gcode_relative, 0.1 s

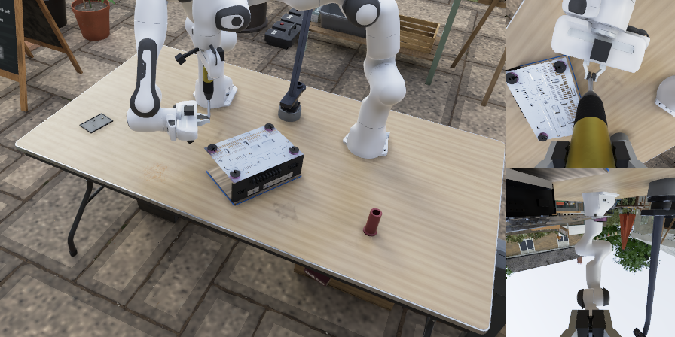R 404 -189 176, -50 86 0, -86 -50 0, 3. L 400 -181 375, 0 0 -100, -71 -71 0, 37. Camera 1611 505 1215, -68 -28 -68, -42 91 5

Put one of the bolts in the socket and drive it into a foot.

T1 G91 G1 X0.0 Y0.0 Z0.0 A0.0 B0.0 C0.0 S5.3
T2 G91 G1 X0.0 Y0.0 Z0.0 A0.0 B0.0 C0.0 S0.0
